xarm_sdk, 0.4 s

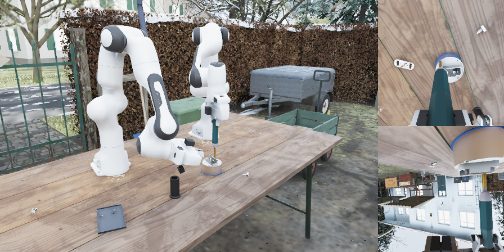R 456 -143 911, 37 89 -26, -91 40 8, 2. L 400 25 1006, 0 0 -100, 92 -39 0, 27. Camera 1232 -954 1387, -69 66 -30, 69 72 0
right.set_servo_cartesian([455.9, -143.0, 911.0, 163.6, 74.3, -129.7])
right.set_gripper_position(18)
left.set_servo_cartesian([399.6, 25.4, 1005.9, 179.8, 0.1, 66.9])
left.set_gripper_position(286)

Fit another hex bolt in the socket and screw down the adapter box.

right.set_servo_cartesian([447.2, -136.0, 909.3, 178.7, 76.2, -113.6])
right.set_gripper_position(0)
left.set_servo_cartesian([399.0, 26.2, 1006.5, 179.8, 0.4, 66.8])
left.set_gripper_position(2)
